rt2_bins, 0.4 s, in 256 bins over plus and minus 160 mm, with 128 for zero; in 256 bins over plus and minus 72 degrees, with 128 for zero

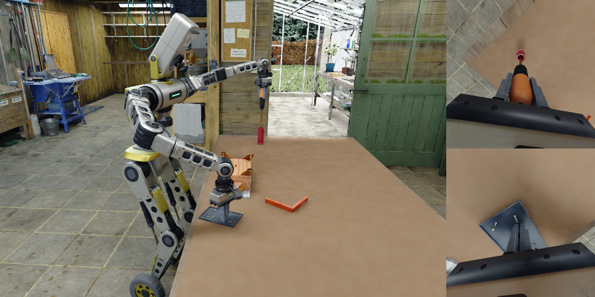R 490 -340 15, 0 0 -100, -37 -93 0, 2. L 377 648 318, 0 0 -100, 84 -55 0, 34. Base. Camera 850 -1301 646, -34 88 -32, 93 36 0

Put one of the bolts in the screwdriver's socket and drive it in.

0 127 130 145 129 129 126 255 128 96 129 124 125 122 200 128 128 128
